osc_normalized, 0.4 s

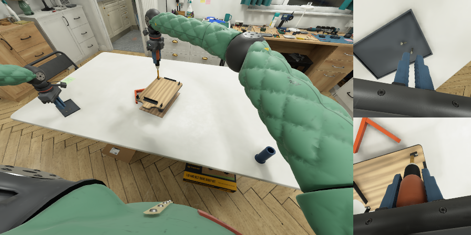R 882 340 224, 1 4 -100, 97 -26 0, 34. L 507 834 54, -1 0 -100, -92 -39 1, 11. Camera 137 29 604, 63 15 -76, 24 -97 1

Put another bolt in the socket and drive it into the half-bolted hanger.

[0.002, 0.007, -0.014, 0.000, 0.000, 0.000, 1.00, 0.000, 0.000, 0.000, 0.000, 0.000, 0.000, 0.81]
